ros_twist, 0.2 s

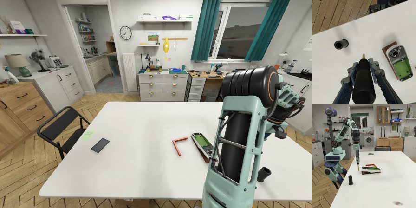R 382 -392 223, 1 1 -100, 5 100 1, 30. Base. Head 1 33. Camera 9 136 725, 84 1 -54, 1 -100 0

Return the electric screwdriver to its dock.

twist: {linear: {x: -0.119, y: -0.141, z: 0.019}, angular: {x: -0.03, y: -0.01, z: -0.26}}
gripper: {position: 0.015}
cmd_vel: {linear: {x: 0.000, y: 0.000}, angular: {z: 0.00}}
head: {pan: 0.00, tilt: 0.00}
